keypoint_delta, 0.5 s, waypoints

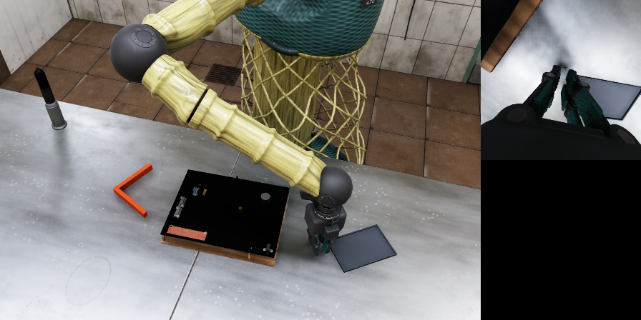R 194 972 635, 2 100 6, 97 -3 25, 13. Base. Camera 1762, 0 73 69, 100 0 0

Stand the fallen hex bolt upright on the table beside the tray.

R528471485433499505555497535 B500500500
